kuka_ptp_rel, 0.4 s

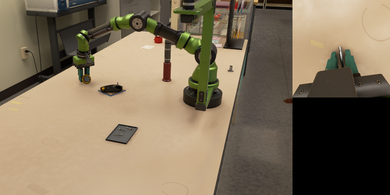R joints -4 63 -9 52 -15 68 13, 611 -23 19, 14 -9 -99, -56 -83 0, 22. Camera -180 1260 576, 30 -86 -41, -94 -33 0

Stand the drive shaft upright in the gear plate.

PTP_REL {A1 0.04, A2 0.22, A3 0.03, A4 0.03, A5 0.10, A6 -0.28, A7 0.05}
GRIP(13.9)
